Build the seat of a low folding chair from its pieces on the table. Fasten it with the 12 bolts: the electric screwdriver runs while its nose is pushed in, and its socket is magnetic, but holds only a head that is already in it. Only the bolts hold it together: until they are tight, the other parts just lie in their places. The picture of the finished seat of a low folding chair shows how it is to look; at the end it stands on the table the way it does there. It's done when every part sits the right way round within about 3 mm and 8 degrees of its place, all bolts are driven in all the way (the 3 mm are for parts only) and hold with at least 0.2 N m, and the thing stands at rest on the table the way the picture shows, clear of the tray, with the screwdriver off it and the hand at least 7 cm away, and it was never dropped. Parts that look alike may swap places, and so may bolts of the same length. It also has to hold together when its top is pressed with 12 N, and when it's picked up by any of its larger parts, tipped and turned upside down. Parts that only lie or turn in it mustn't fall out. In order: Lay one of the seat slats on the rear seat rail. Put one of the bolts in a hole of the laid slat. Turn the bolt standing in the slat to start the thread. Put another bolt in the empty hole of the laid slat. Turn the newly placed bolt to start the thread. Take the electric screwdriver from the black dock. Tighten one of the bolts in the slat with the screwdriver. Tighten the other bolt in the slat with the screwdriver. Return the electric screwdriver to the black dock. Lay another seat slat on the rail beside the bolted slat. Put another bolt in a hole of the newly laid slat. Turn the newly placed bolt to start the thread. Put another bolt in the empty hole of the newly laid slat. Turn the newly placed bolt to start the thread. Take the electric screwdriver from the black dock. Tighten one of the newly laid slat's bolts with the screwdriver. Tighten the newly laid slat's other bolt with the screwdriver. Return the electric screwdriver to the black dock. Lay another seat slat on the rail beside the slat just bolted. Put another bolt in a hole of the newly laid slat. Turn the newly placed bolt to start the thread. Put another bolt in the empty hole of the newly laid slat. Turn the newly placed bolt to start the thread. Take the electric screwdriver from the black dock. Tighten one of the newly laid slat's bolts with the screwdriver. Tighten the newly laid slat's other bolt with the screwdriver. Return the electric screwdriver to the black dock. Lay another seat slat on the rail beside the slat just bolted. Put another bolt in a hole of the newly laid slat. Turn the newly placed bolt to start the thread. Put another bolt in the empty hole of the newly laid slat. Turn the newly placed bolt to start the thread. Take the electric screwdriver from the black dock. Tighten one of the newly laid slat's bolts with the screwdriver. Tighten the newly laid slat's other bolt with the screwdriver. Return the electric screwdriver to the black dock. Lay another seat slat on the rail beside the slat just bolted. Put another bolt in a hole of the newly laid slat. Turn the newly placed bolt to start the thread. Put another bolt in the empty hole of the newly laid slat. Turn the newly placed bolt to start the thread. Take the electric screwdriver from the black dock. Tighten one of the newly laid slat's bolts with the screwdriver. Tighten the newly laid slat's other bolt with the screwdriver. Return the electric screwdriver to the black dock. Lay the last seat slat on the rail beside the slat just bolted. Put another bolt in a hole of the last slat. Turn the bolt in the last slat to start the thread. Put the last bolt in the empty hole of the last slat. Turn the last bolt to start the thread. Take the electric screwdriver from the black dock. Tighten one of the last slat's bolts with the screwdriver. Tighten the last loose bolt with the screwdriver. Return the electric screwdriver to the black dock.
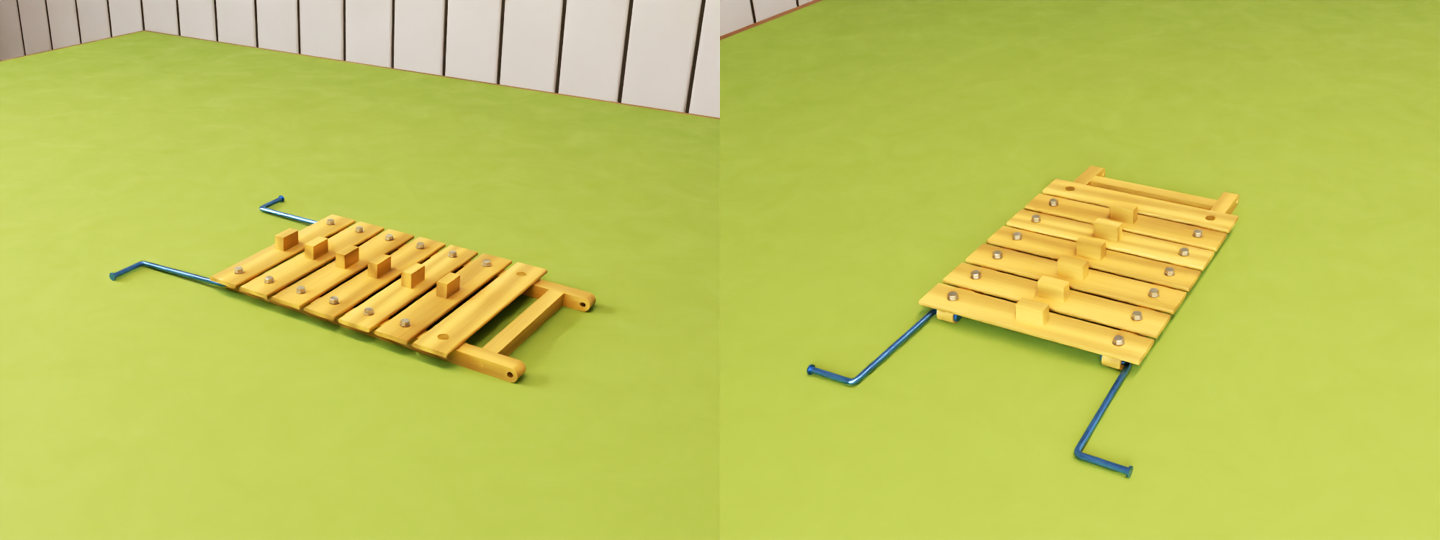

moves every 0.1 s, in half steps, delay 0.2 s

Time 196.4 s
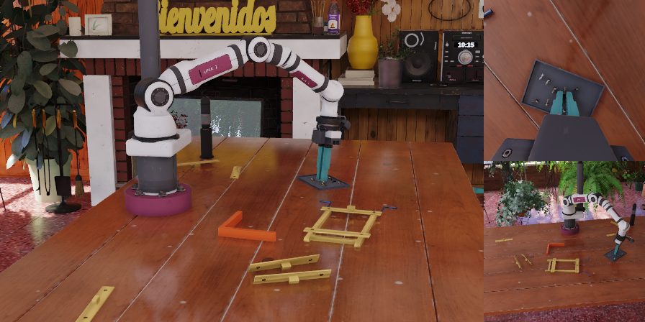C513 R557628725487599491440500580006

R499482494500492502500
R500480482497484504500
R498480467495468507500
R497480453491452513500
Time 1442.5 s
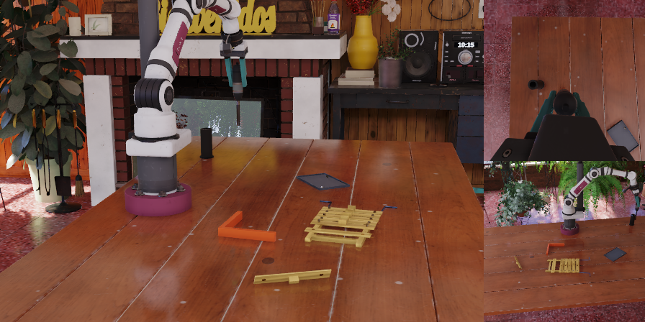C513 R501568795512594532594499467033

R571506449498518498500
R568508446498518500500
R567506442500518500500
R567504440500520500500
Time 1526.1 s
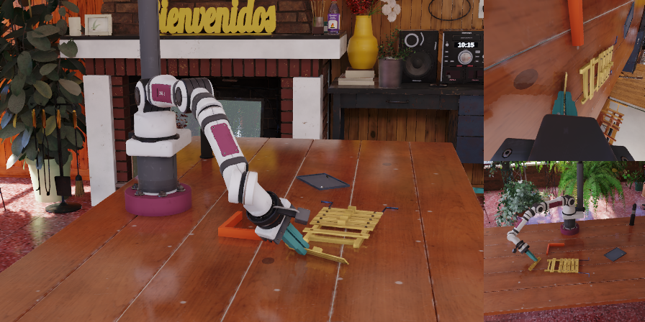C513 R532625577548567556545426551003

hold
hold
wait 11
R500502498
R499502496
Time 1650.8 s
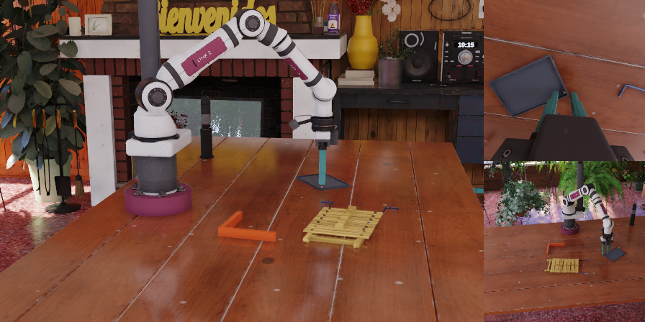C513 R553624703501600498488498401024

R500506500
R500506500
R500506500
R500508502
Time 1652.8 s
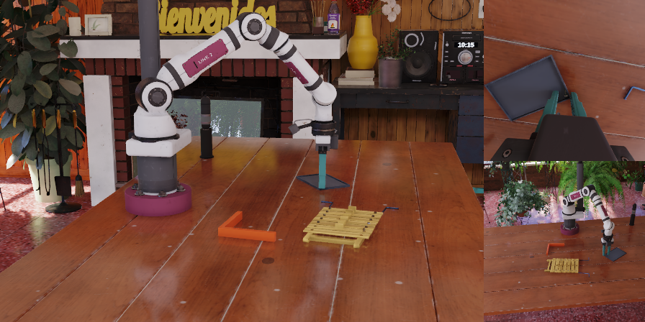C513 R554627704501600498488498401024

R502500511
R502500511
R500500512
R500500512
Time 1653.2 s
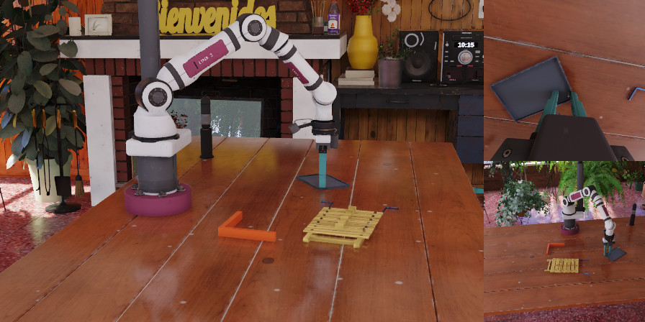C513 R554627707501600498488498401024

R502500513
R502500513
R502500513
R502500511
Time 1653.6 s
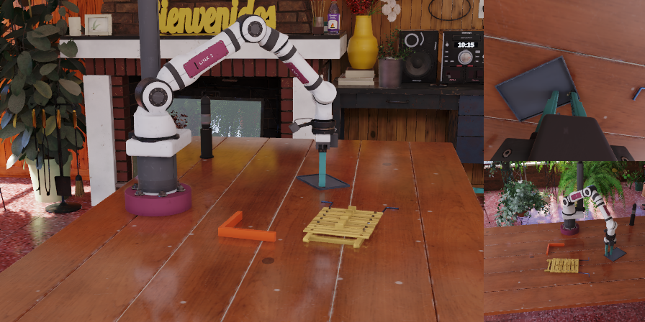C513 R554627710501600498488498401024

R502500511
R502500511
R500500508
R499500506
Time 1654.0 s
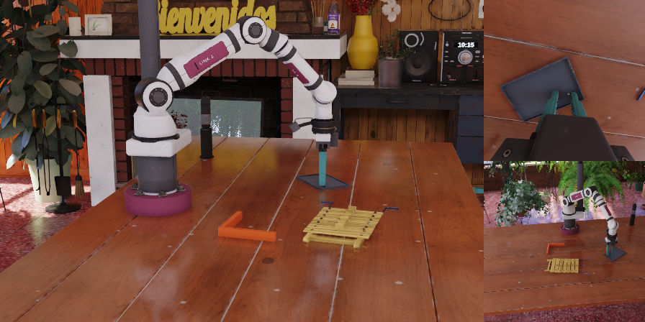C513 R555627712501600498488498401024

R499500504
hold
hold
hold
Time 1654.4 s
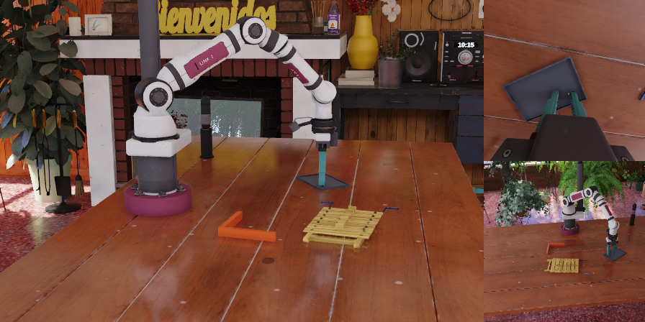C513 R554627713501600498488498401024

hold
hold
hold
hold
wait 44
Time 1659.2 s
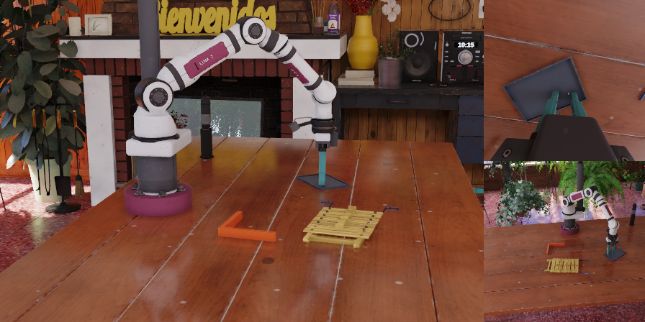C513 R554627713501600498488498401024

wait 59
R500498500
R500494502
R500490502
R500488502500504498500
R502484500500512498493
R502480498498528498500
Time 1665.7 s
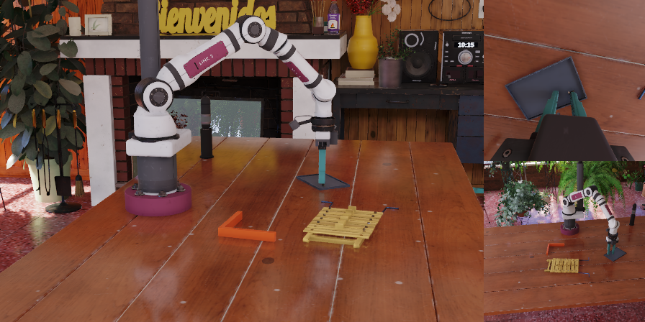C513 R554625713502600498486499401024

R502478498496544497500
R500480498495558495494
R503484496493572495500
R503488495493580495500
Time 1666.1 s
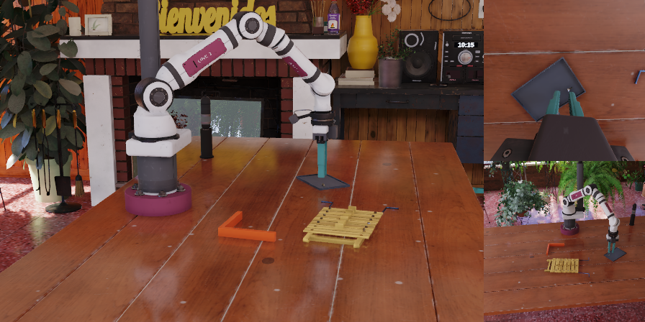C513 R555621713503600495457497410011

R501494496493582493500
R498500498493582493500
R498506498495580493500
R500510498495570495500
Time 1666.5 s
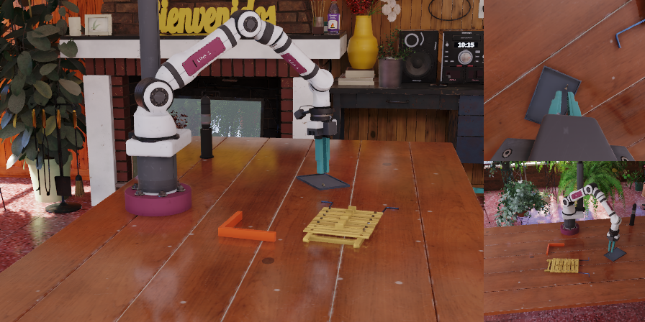C513 R555619713503599489418496443011

R500512498495558495500
R500514500497542495500
R500516500498526498500
R502514500
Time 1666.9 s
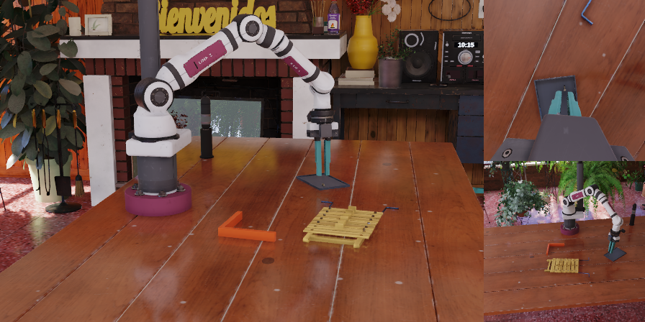C513 R555622713500599484400499491011

R502512500500504500500
R500508500
R498506500
hold
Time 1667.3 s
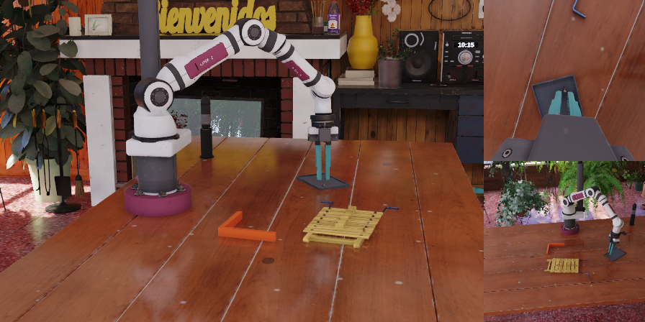C513 R556625713499599483400499497011

hold
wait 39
R500500500500494500500
R502500500500486500500
R500502500500476500500
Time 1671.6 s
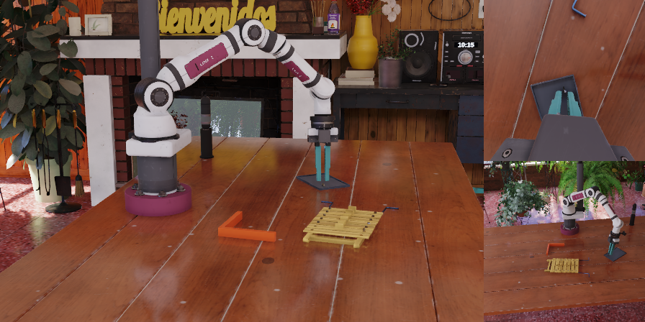C513 R555625713500599484400499497011

R496504499500468500500
R496506499500466500500
R498506500500470500500
R498506500500480500500
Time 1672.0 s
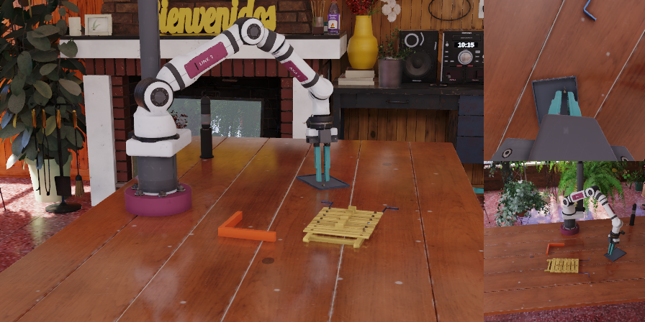C513 R555626713503599484403499477011

R498508500
R498508500500498500500
R500506500
R500504500
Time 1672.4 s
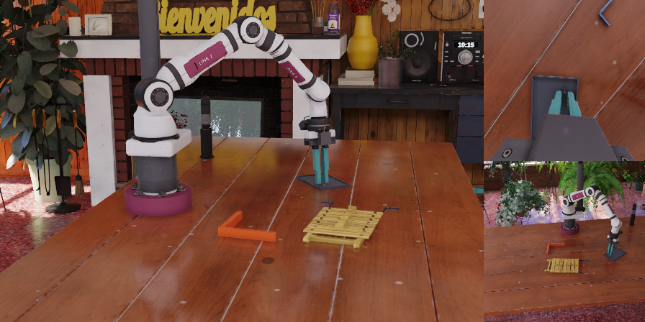C513 R554627713505599484406499466011

hold
hold
R500500500500500500497
R500500500500500500497
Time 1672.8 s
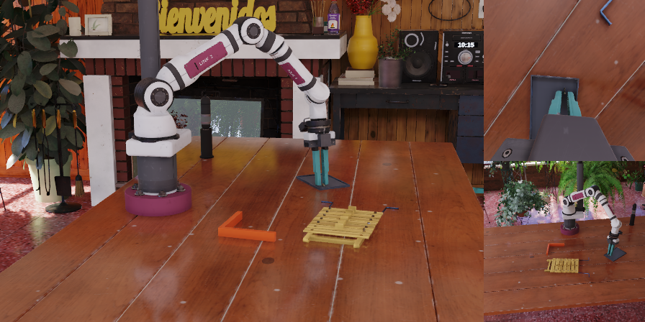C513 R554628713505599484406499465011

R500500500500500500497
hold
hold
hold
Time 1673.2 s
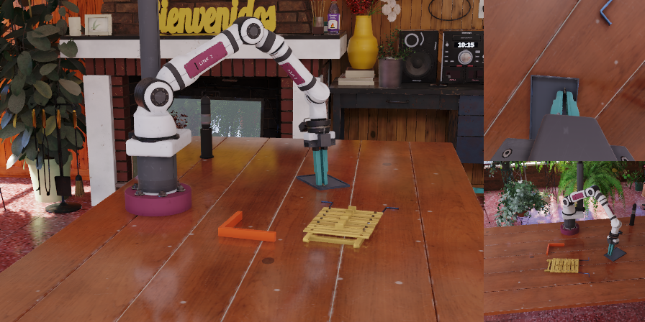C513 R554628713505599484406499465006

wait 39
R500498500
R500494500
R500488500
R501484496500498502500
R499482485499494506500
R494482470498486512500
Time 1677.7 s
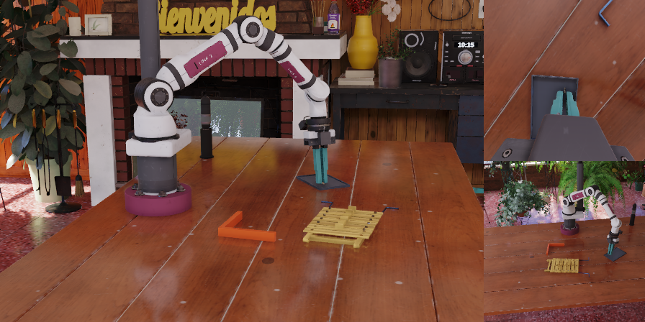C513 R554626713505599484406499465006

R488484449496474522500
R483484429494460531500
R478484416492448541500
R474484407490440549500
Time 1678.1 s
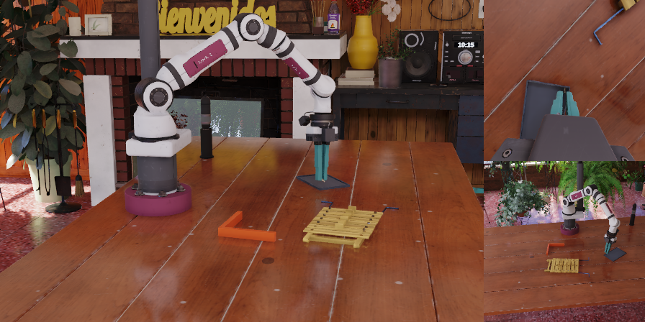C513 R552622702494598482416485448006

R472484403487436555500
R476484406487434555500
R480484406487432555500
R482486407487430557500
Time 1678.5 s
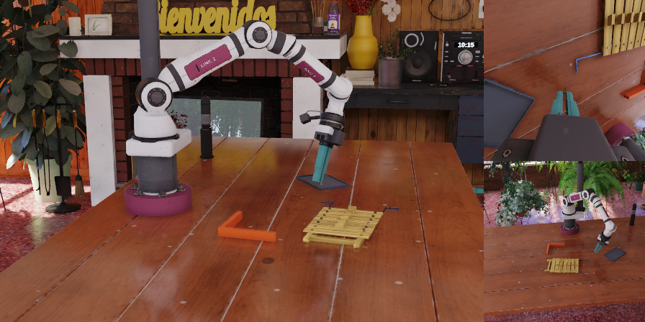C513 R547618685473591470451460422006

R483488409487430557500
R485488411485430556500
R489492412485430554500
R491494411487432555500
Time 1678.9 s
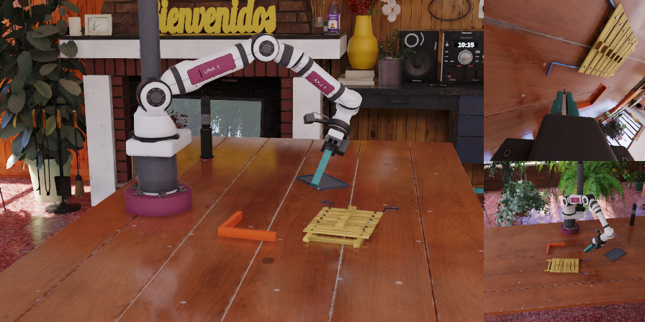C513 R544615665461574446513446417006

R494494405487432555500
R495494401487430555500
R495498399487430555500
R495500401488432553500
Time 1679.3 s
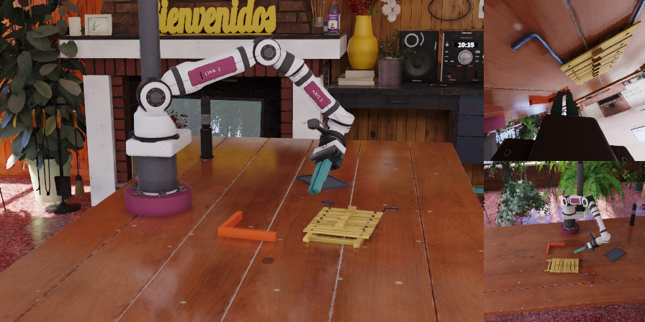C513 R543613645468554422570458442006

R495502401488438549500
R494506409492446541500
R496510430494460531500
R495514454496472522500
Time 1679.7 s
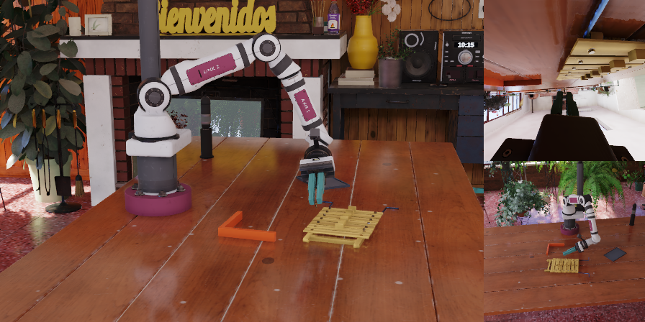C513 R542614621494539408599490489006

R497520475498484512500
R498522487
R501518496
R500512500
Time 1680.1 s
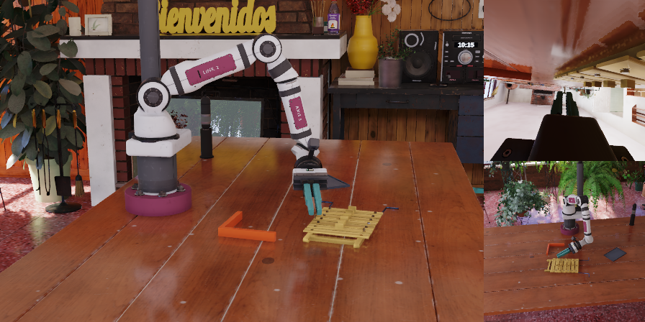C513 R541617615502537407600501502006

R500508502
R500504502500498500500
hold
R500500500500500500500
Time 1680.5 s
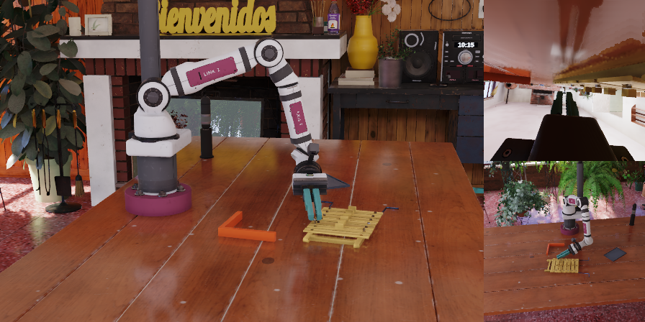C513 R541620614502537407600500503006

hold
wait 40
R502502502
hold
R500506502
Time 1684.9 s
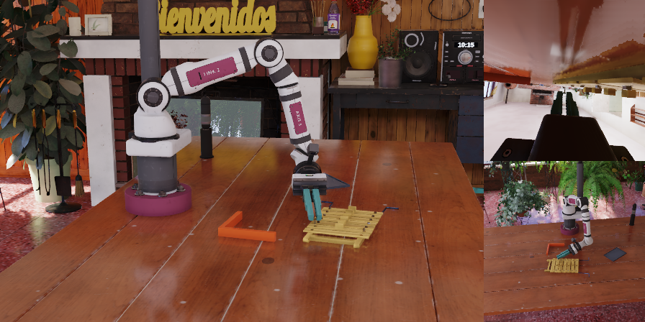C513 R541620615502537407600500503006

R500510500
R500510500
R500508500
R500506500
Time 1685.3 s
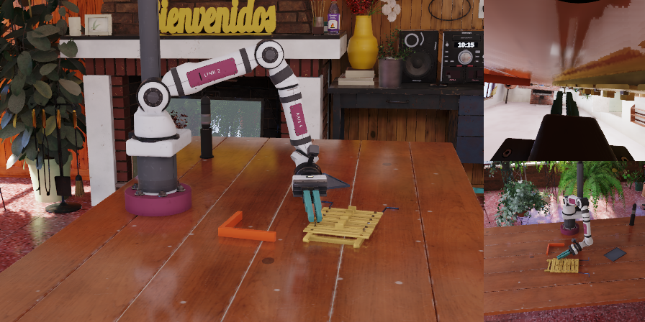C513 R541621615502537407600500502006

R500504500
R500504500
hold
R500504500
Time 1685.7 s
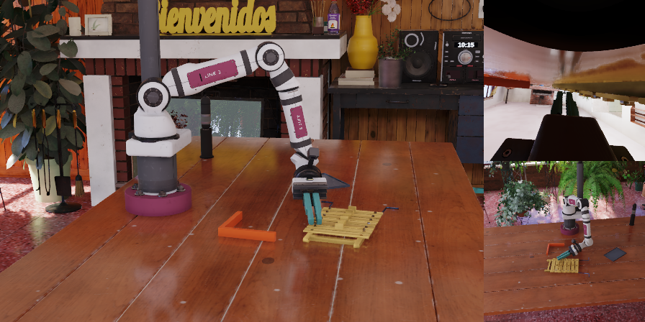C513 R541622615502537407600500503006

hold
hold
hold
hold
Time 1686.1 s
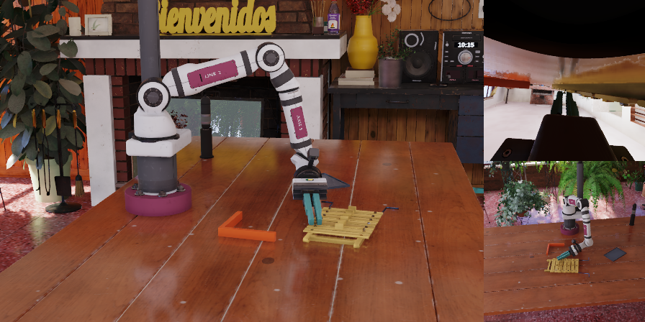C513 R541622615502536407600500502006

hold
hold
R500502500
hold
hold
hold
R500504500
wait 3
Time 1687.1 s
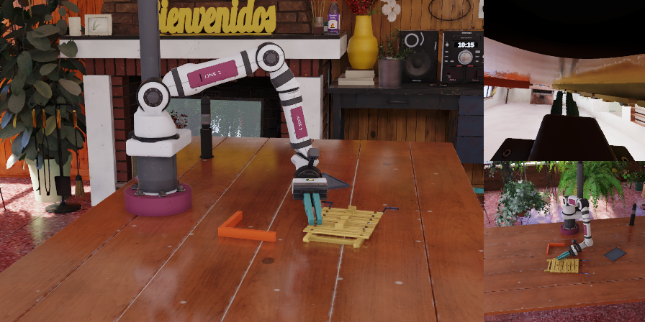C513 R541622615502537407600500502006

hold
hold
hold
R498502500
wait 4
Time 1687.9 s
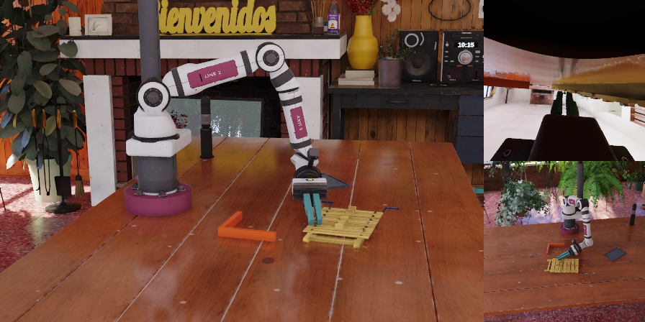C513 R541622615502537407600500503006

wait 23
R500502500
hold
hold
hold
hold
hold
hold
hold
hold
hold
hold
hold
hold
hold
hold
hold
hold
hold
R498502500500500498500
R498502500501500496500
R498502500503500496500
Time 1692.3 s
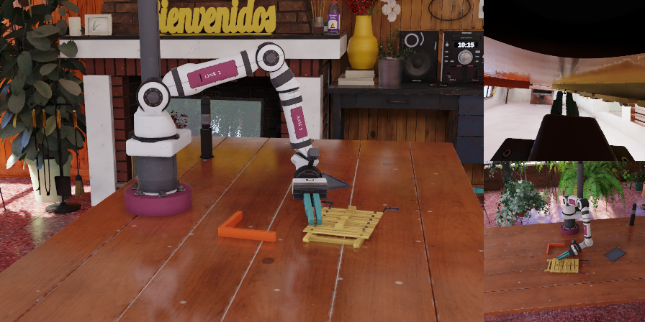C513 R541622615502537407600500502006

hold
hold
hold
R498504500
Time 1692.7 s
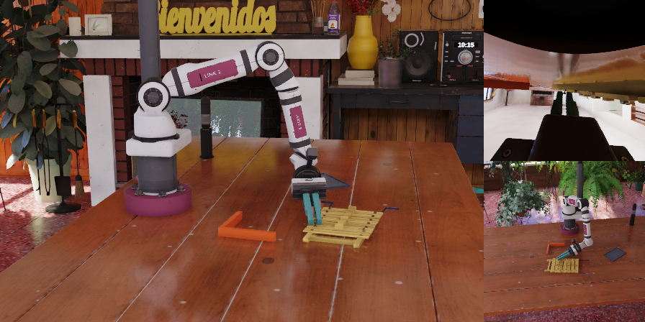C513 R541622615503537407600498503006

hold
hold
hold
hold
hold
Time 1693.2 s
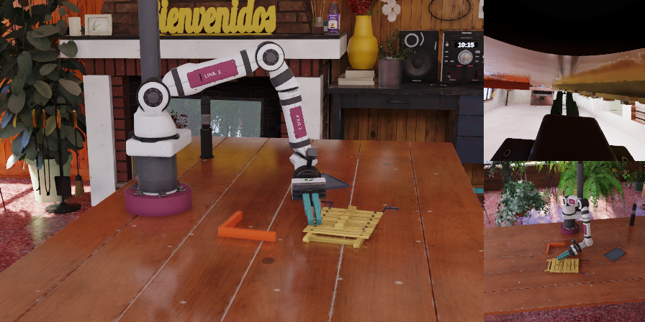C513 R541622615503537407600498502006

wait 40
R500502500
hold
R500500500
hold
hold
R500500500500500500507
hold
hold
R500502500
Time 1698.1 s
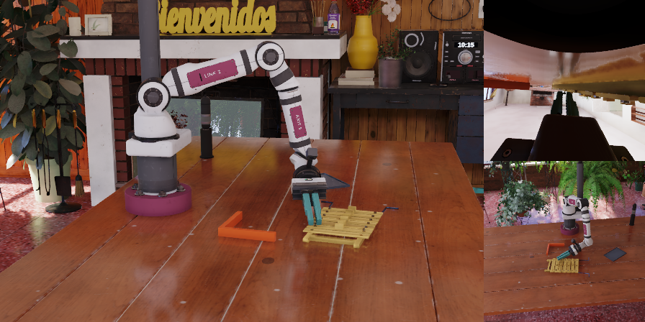C513 R541622615503537407600498502013

hold
R500498500
hold
hold
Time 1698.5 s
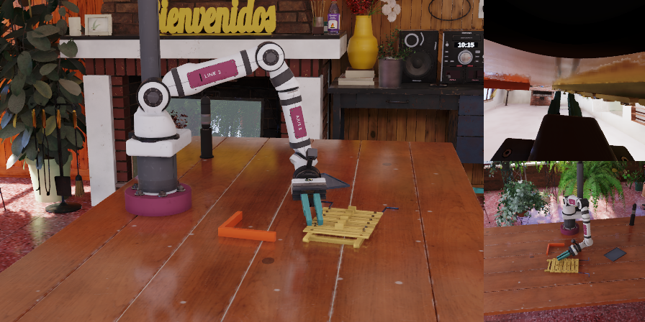C513 R541623615503537407600498502013

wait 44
R500498500
R500496500
R500492500
R500490502
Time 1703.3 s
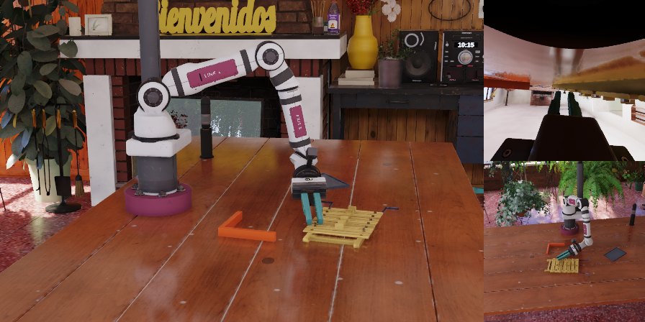C513 R541622615503537407600498503013

R500488502504498501500
R500486498513494505507
R501490494527488509500
R503496495542482514500
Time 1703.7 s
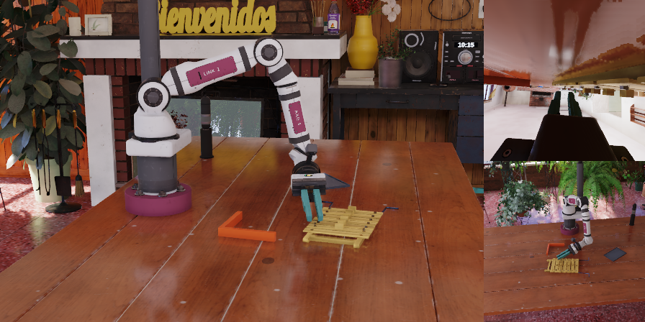C513 R541619615505542409600499505014

R503502496555476519500
R502506500564470525500
R499506504564470525500
R499504506561472520500
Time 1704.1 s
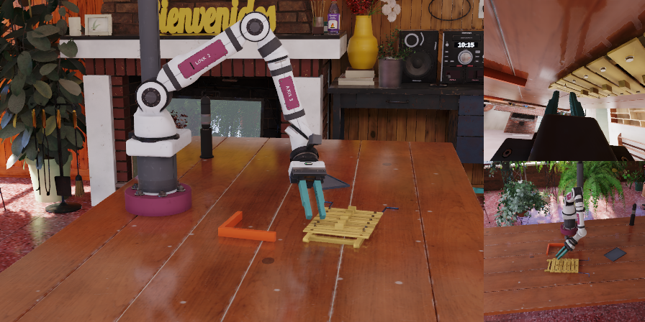C513 R542620614510573433597508523020

R499502504556476517500
R500502502548478516500
R500502502542480514500
R499502504540482514500
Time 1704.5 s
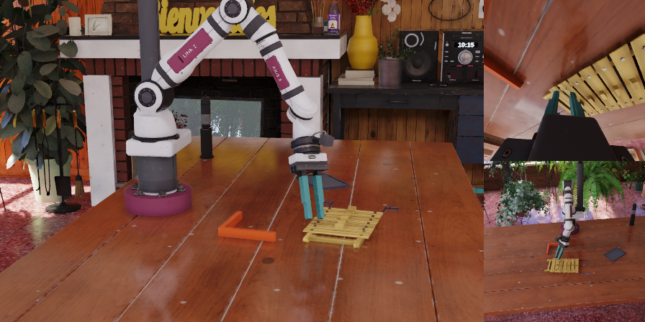C513 R542621614508595469590507544020

R499502504538482512500
R499504506533484509500
R499508504523488507500
R500512502513494505500
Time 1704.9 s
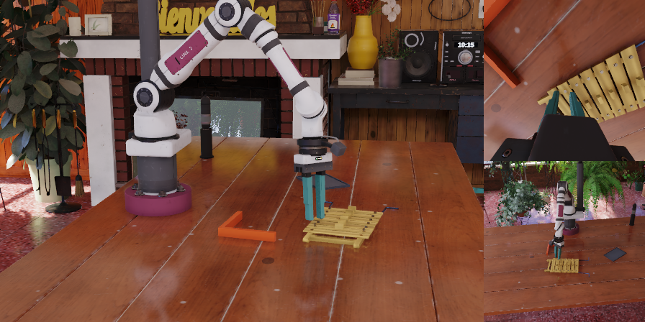C513 R542621615502600493584502555020

R500512502
R500510500
R500508500
R500506500
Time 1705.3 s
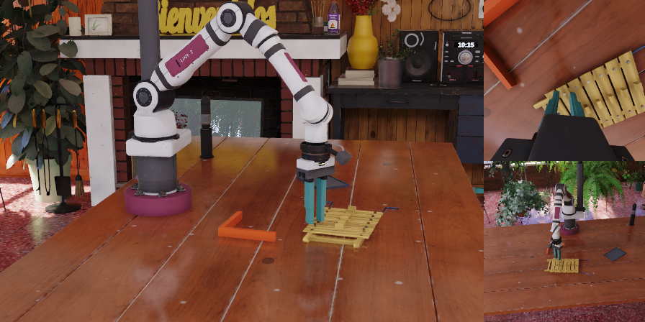C513 R542624615499600502582500558020

hold
hold
hold
hold
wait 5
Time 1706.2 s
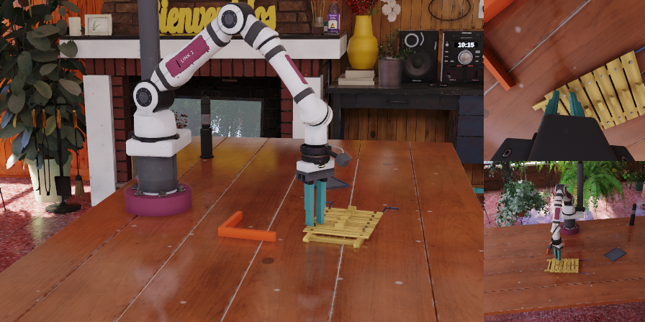C513 R542625615500600501582500558020

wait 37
R502500500
R502502500502500500493
hold
hold
hold
hold
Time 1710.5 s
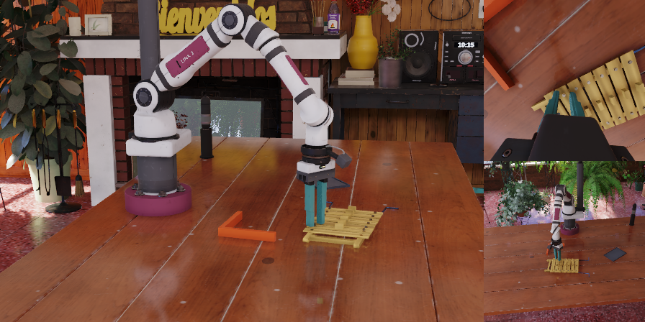C513 R542625615499600502582499558020

hold
R500500500500500500495
hold
R500500500500500500497
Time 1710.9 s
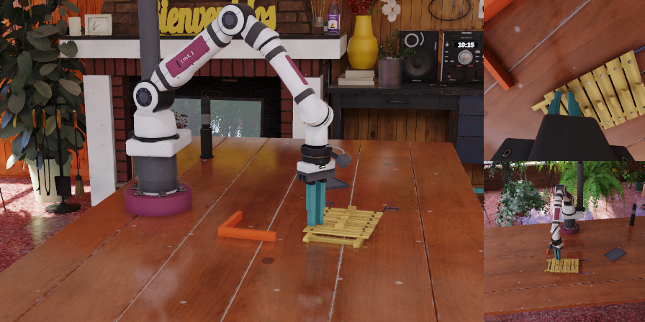C513 R542625615499600502582499558007

hold
R500500500500512500500
R500500500498554500500
R500502500498594500500
